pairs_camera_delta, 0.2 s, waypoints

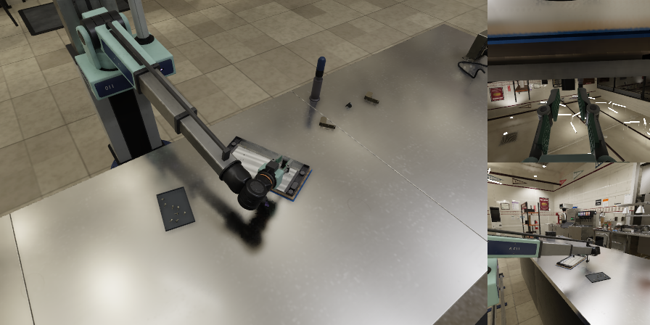R 139 -3 1113, 50 -43 75, -85 -38 35, 29. Base. Camera 1647, -1 -67 -74

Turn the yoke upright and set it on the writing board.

position x=+0 y=-2 z=-2 rotation rx=+0.1 ry=+0.0 rz=+0.0 | base forward=+0 left=+0 turn_left=+0.0
